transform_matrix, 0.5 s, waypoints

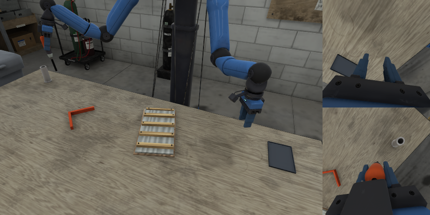R 468 -616 261, 24 -17 -96, -66 -75 -3, 39. L 472 496 112, -1 0 -100, -87 -50 0, 40. Base. Camera 1246 461 665, -74 -34 -58, -42 91 1
right matrix: 0.712 -0.662 0.236 0.468 -0.639 -0.749 -0.173 -0.616 0.291 -0.027 -0.956 0.261; gripper: 0.039
left matrix: 0.496 -0.869 -0.006 0.472 -0.869 -0.496 0.003 0.496 -0.006 0.004 -1.000 0.112; gripper: 0.040
base: 0.000 0.000 0.000

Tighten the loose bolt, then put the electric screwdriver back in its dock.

right matrix: 0.525 -0.832 0.180 0.442 -0.770 -0.554 -0.317 -0.753 0.364 0.028 -0.931 0.275; gripper: 0.001
left matrix: 0.496 -0.869 -0.006 0.472 -0.869 -0.496 0.003 0.497 -0.006 0.004 -1.000 0.112
